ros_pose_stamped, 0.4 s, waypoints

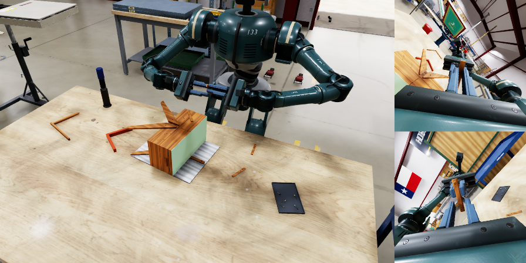R 441 -10 331, -2 100 2, 77 2 -64, 24. L 459 13 352, 0 -100 0, -77 0 64, 10. Base. Camera 1320 350 860, -72 -33 -61, -42 91 1
right_pose: {position: {x: 0.4412, y: -0.0101, z: 0.3308}, orientation: {x: -0.633, y: -0.304, z: -0.296, w: 0.648}}
right_gripper: {position: 0.0239}
left_pose: {position: {x: 0.4591, y: 0.0131, z: 0.3516}, orientation: {x: 0.641, y: -0.301, z: 0.301, w: 0.639}}
left_gripper: {position: 0.0099}
base: {forward: 0.0000, left: 0.0000, turn_left: 0.000}

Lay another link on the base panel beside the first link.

right_pose: {position: {x: 0.4413, y: -0.0073, z: 0.3308}, orientation: {x: -0.633, y: -0.303, z: -0.297, w: 0.648}}
right_gripper: {position: 0.0000}
left_pose: {position: {x: 0.4591, y: 0.0132, z: 0.3517}, orientation: {x: 0.641, y: -0.301, z: 0.301, w: 0.639}}
left_gripper: {position: 0.0001}
base: {forward: 0.0000, left: 0.0003, turn_left: 0.000}
